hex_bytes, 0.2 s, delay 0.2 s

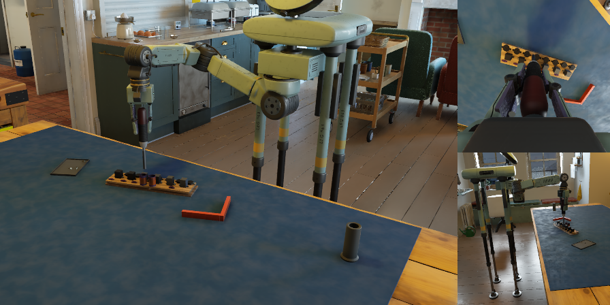R -285 503 1474, 1 100 -1, 100 -1 3, 30. Base. Camera 707, 1 37 93, 100 -2 0

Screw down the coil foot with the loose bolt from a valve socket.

7D77FE841800800800FEC800800800
